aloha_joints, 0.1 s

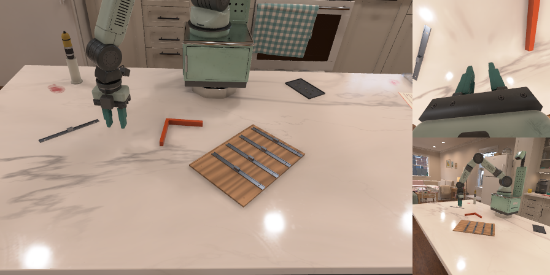R joints 32 51 -8 103 15 27 -43, 379 -325 82, 0 1 -100, 14 99 1, 34. Camera 1154 -93 649, -78 5 -62, 3 100 4
[0.557, 0.896, -0.143, 1.806, 0.262, 0.466, -0.746, 0.36]

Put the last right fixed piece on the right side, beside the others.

[0.695, 0.931, -0.094, 1.726, 0.161, 0.496, -0.952, 0.36]
